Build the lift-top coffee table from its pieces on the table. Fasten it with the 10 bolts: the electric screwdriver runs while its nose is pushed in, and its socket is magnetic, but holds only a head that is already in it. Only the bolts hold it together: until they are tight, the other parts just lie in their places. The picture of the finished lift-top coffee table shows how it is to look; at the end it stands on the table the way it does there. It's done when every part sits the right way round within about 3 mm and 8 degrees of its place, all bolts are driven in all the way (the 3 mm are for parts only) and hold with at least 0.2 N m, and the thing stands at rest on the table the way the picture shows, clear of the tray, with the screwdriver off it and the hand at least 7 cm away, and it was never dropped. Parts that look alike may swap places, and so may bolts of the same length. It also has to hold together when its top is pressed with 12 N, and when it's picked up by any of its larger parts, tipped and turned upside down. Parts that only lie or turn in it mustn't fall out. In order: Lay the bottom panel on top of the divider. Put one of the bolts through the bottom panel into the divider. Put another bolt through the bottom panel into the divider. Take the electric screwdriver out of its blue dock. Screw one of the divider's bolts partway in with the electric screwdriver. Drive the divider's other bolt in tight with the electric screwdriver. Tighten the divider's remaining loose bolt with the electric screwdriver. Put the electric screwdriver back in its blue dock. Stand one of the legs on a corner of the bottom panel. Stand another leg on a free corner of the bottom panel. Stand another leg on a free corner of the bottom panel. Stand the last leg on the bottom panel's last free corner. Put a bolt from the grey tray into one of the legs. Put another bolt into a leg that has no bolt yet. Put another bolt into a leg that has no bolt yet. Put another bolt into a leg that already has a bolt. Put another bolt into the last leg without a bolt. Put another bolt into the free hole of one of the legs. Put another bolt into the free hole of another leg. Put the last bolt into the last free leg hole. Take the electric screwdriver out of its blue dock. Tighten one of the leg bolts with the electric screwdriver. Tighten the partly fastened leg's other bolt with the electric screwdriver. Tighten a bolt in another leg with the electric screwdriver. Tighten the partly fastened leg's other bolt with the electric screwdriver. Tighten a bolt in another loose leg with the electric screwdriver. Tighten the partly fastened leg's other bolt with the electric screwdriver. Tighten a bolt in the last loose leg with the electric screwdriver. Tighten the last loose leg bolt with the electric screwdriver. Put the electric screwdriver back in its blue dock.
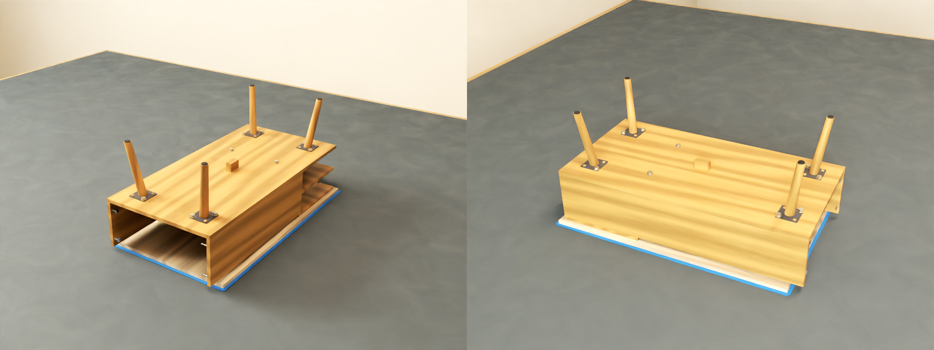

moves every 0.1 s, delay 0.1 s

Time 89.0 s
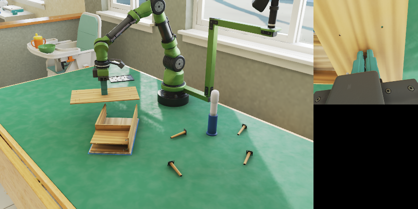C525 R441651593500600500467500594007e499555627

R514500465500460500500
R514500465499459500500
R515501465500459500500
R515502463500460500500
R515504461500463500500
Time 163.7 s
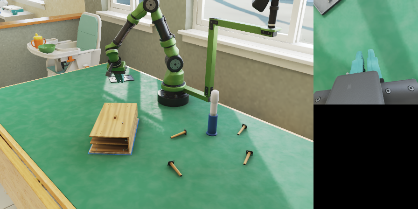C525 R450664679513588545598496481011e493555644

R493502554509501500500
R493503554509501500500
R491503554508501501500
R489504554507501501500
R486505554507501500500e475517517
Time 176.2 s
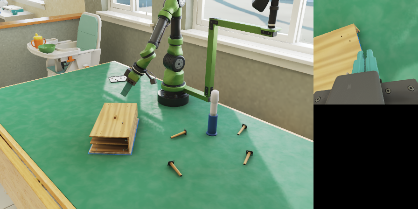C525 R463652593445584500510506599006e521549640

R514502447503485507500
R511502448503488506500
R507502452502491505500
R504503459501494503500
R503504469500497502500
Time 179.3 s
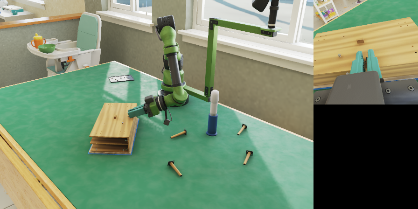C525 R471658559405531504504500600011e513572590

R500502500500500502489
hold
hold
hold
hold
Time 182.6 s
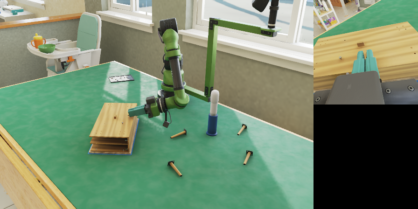C525 R470655559404529505505501600006e513571591

R494481498486505489500
R491480498479508484500
R489480498476510481500
R489482497476511481500
R488484496477513481500
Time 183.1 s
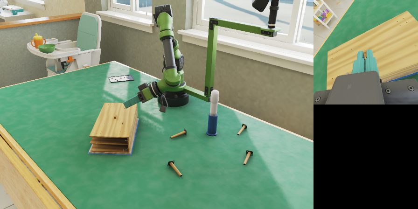C525 R466645557417556503525532591006e508558611

R487486495479514480500
R486489493480516480500
R484493491481517480500
R483497490482518480500
R483501490483519479500
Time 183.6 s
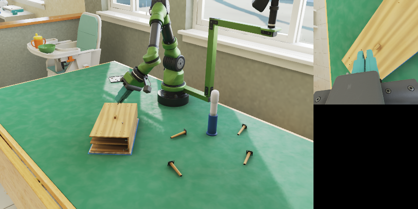C525 R458640553444583498564545562006e504555621

R484505490485521479500e475508501
R485508491487522479500
R486511492489522479500
R488513493491522478500
R489516494493523478500
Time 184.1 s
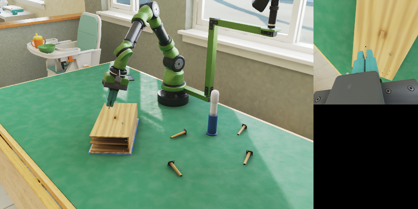C525 R450644548479597493595522520006e489561620

R491518495494521480500
R493521496496515486500
R495522497498509491500
R497519498499504496500
R499513499
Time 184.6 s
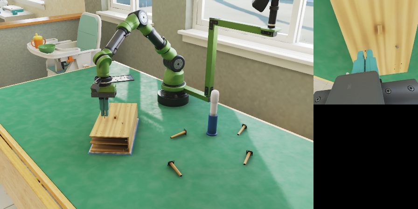C525 R447655546500599490600499495006e479569617

R501508500
R501505500
hold
hold
hold
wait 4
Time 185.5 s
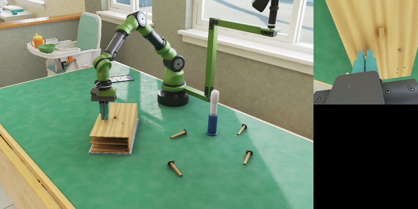C525 R447657546500599490600500495006e478570616

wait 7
R500501500
R499502500
R499503501
R499504501
R499504500
R499503500
R500502500
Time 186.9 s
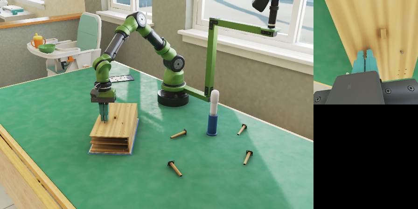C525 R446659546500599490600500495006e478570616

R500502500
R500502500
R500502500
R500502500
R499503500
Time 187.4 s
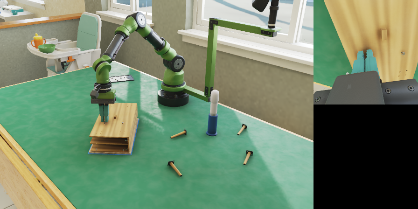C525 R446660546500599490600500495006e477571616

hold
hold
hold
R500500500
hold
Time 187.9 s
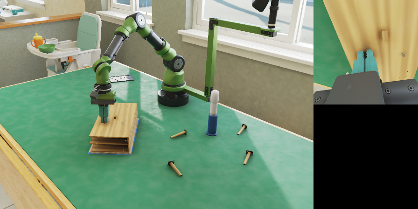C525 R446661546500599490600500495006e477571616

hold
hold
hold
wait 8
R500500500500501500514
R500500500500501500505
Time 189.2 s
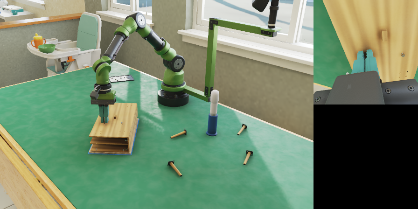C525 R446661546500599490600500495006e477571616

hold
hold
hold
hold
hold
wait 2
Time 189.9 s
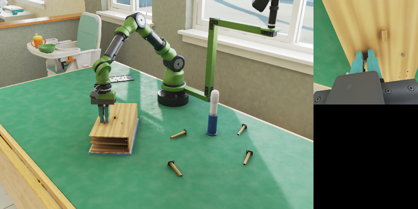C525 R446661546500599490600500494011e477571616

hold
hold
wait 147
R500498500
R500494501
R501489501
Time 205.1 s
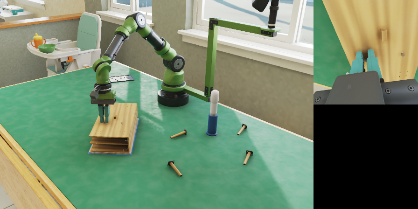C525 R446660547500599490600500494011e478570616

R502485501500499500540e502496505
R508479504500495500540
R516473509500489499540
R522470512499479498540
R524470514498469498540
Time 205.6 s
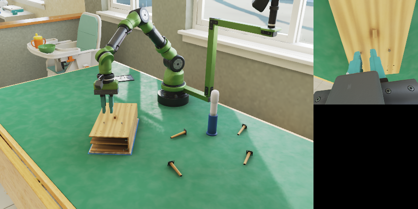C525 R452648550503599489599499512034e482564622

R523472514497463498528
R522476513497460497500e506491520
R523479513496460497500
R524480514494460498500
R525483514493460498500e509492520
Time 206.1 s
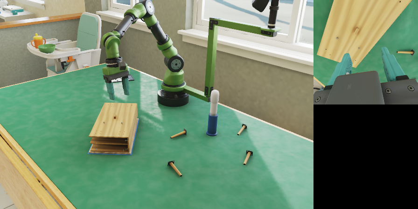C525 R465634557514598487567500574062e488558633

R526486515493461498500
R527490515491461498500
R529493514490461498500e509495518
R529496514489461499500
R528498516489462499500e513494515
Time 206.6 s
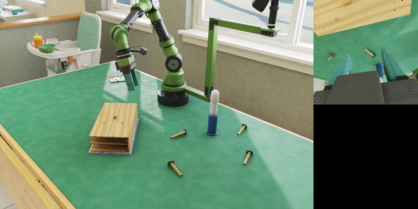C525 R480629565527595485501515599062e494555643

R528500516488464499500e525491508
R528500515488465499500e537489500
R527500514488467499500e552488487
R527500512487468499500
R527500510486468500500e552497481
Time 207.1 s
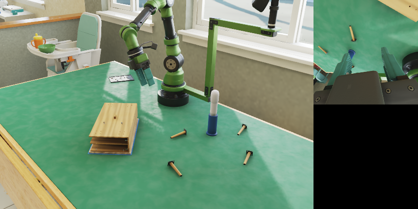C525 R494629573538591484444536575062e517549640

R529500510485467500500
R532500509483465500500
R532500507481464500500
R533500504480464500500
R533500500480465500500
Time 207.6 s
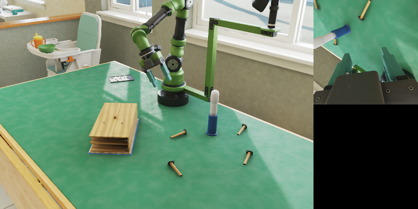C525 R511629577548586481415550513062e535550638

R533499496479466500500
R532500491478466500500
R530501488477467501500
R529504487476468501500
R528507486476469501500
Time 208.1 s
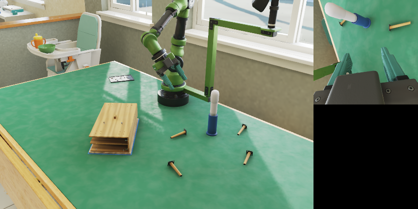C525 R528630572559579480428539442062e533550641

R527511485475469501500
R528514483474470501500
R532518480476475501500
R535521478481480501500
R532520482488488501500e455509478
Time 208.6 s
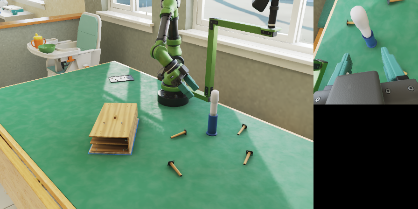C525 R545639562567571480467504406062e513550635

R525516487
R517511492499500500500
R510507496
R504503498
hold
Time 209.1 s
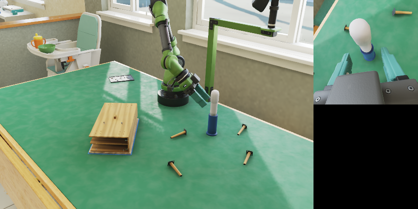C525 R553644558568570480471500404062e503553628

R500500500
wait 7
R501500500
R503502499
R505504498
R508506498
R510507498
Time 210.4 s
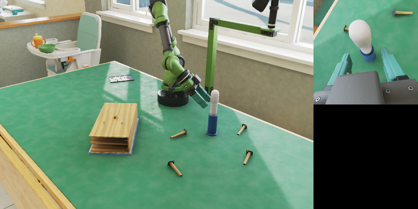C525 R555645558568570480471500404062e502554626

R512508497
R513508496
R512507496
R510507497
R508505498
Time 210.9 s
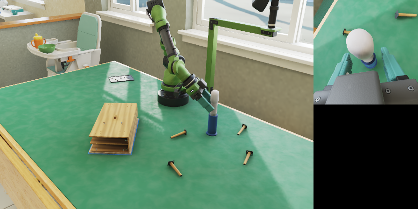C525 R561649556568570480471500404062e500557620

R506504499
R503502499
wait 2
R500500500500500500460
R500500500500500500460
R500500500500500500460
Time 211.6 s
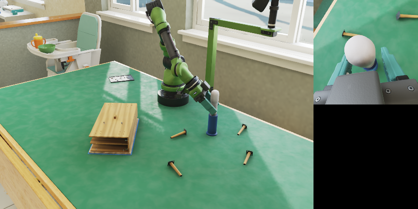C525 R563651556568570480471500404062e499557618

hold
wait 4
R500500500500500500460
R500500500500500500460
R500500500500500500467
hold
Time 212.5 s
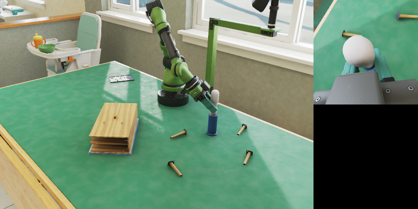C525 R563651555568570480471500404033e499557618

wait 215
R500498500
R500495500
R500489500
R500484500
R500480500
R500478500
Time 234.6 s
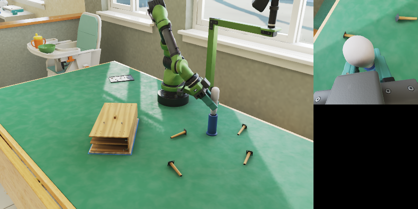C525 R563646556568571480471500404033e504554623

R500478499
R500479499
R500475499
R501468499
R499467499
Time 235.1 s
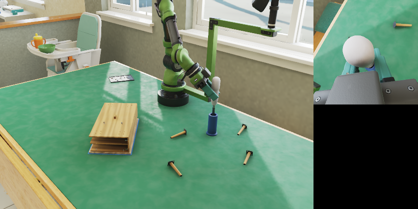C525 R563633555568571480471500404033e514550633

R495471499
R485477498500501500500
R472481495500503500500
R460485493500504499500
R453489493500505499500
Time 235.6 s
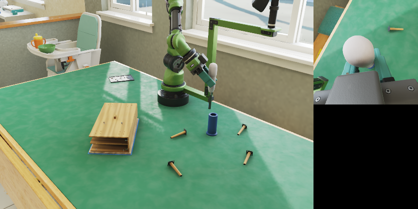C525 R555620554567571478468500405033e522549638

R450494493500507500500
R449498492500507500500
R448500492500507500500
R449501492500507500500
R450501491500507500500
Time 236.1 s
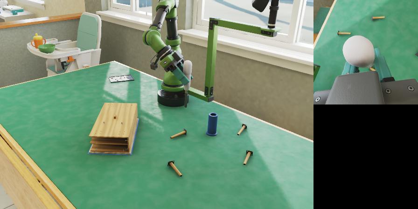C525 R527618550564570470457500410033e512550636

R448500491500507500500
R448499492500507500500
R448498493500507500500
R448499493499506500500
R448500492499506500500
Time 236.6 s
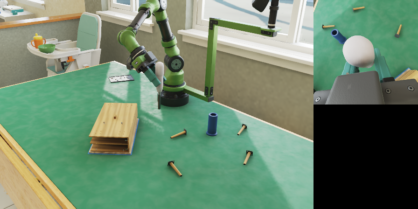C525 R499618546560570462446500416033e497554633

R449502492500507500500
R448505493500507500500
R452508494500506500500
R461510494
R473511495
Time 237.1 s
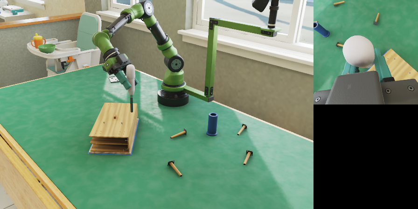C525 R472620542556570456437501422033e482562629

R485514498500501501500
R493514499
R498513500
R500510500
R500507500
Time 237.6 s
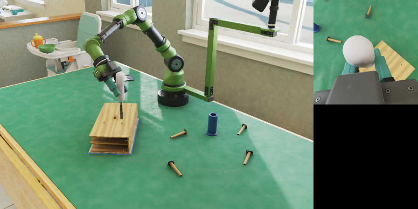C525 R467628541555571455437500423033e478566628

R500503501
hold
R500499500
hold
hold
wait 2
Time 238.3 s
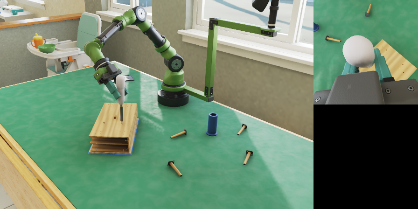C525 R467629541555571455437500423033e477566628

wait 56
R500500501
R500502501
R499503502
R499503501
R500503501
R501503500
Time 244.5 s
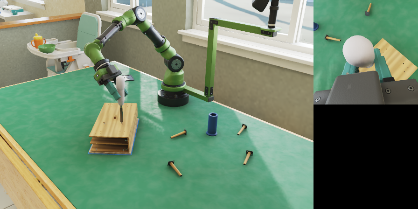C525 R467631542555571455437500423033e477566628

R500503500
R500502500
R501503501
R501504500
R502504500500500499500
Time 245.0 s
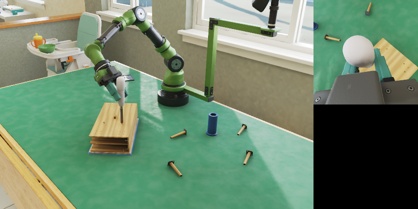C525 R467632542554571455436500423033e477566628

R502505500
R502505501
R501506501
R500506501
R501506501
